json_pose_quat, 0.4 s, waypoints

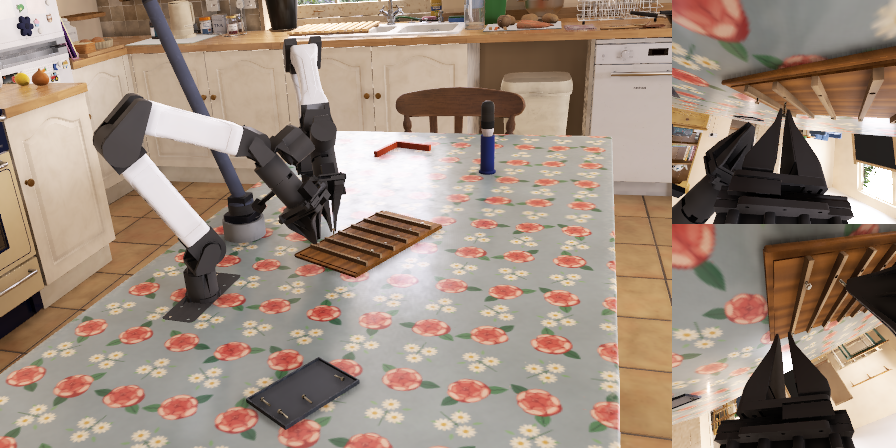R 234 -122 825, 55 18 -82, 12 95 30, 12. L 235 -15 806, 34 -62 -71, 87 49 -1, 6. Camera 767 -1321 1389, -34 86 -38, 94 34 -7
{"right": {"position": [0.234, -0.122, 0.825], "rotation": [0.276, 0.103, 0.947, 0.127], "gripper": 0.012}, "left": {"position": [0.235, -0.015, 0.806], "rotation": [0.329, 0.463, 0.799, -0.197], "gripper": 0.006}}

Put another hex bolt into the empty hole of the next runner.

{"right": {"position": [0.248, -0.129, 0.829], "rotation": [0.270, 0.104, 0.951, 0.108], "gripper": 0.030}, "left": {"position": [0.234, -0.015, 0.804], "rotation": [0.330, 0.463, 0.799, -0.197], "gripper": 0.004}}
